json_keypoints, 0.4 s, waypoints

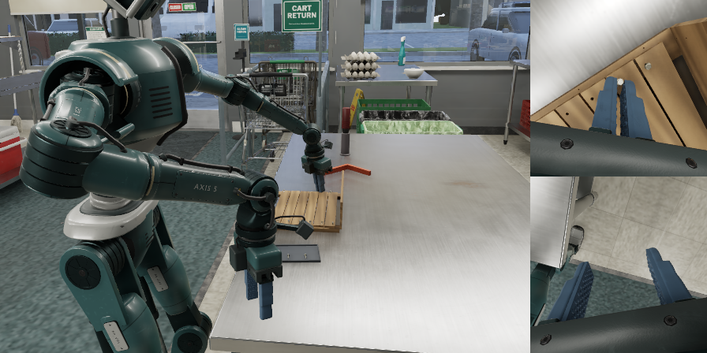R 374 -335 151, 0 0 -100, 50 -87 0, 56. L 459 576 38, 15 13 -98, 68 -73 0, 6. Base. Camera 496 -1068 631, -13 94 -32, 99 13 -2
{"right": {"points": [374.2, -335.5, 270.9, 355.5, -302.1, 151.0, 393.3, -368.0, 150.8]}, "left": {"points": [441.6, 559.9, 156.0, 468.0, 566.5, 38.4, 450.3, 585.5, 38.3]}, "base": [0.0, 0.0, 0.000]}

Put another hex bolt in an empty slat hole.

{"right": {"points": [374.2, -335.0, 271.0, 355.7, -301.8, 151.0, 393.4, -367.7, 151.0]}, "left": {"points": [434.6, 554.8, 151.2, 465.4, 570.2, 35.8, 451.7, 584.8, 35.9]}}
